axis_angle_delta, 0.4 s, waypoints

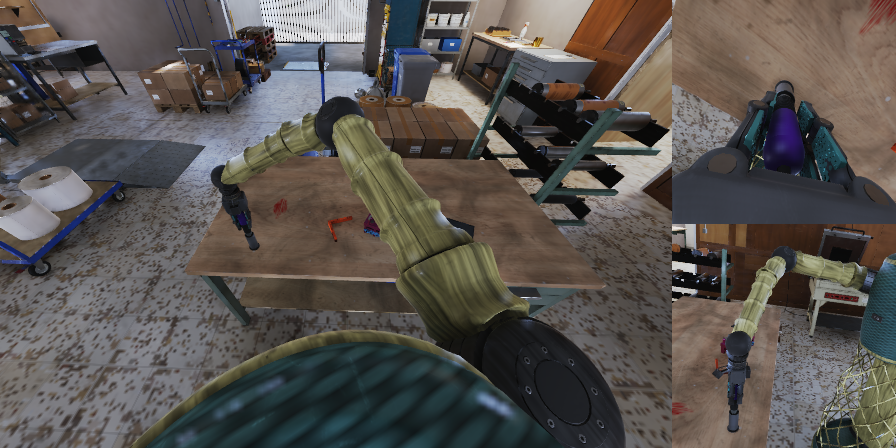R 881 14 928, 1 0 -100, -19 -98 -1, 29. Base. Head -27 47. Camera 122 -37 1618, 61 -31 -73, -45 -89 0

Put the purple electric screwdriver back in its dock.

position: 0.0 0.0 -0.2; gripper: 1.5
base: 0.0 0.0 0.0
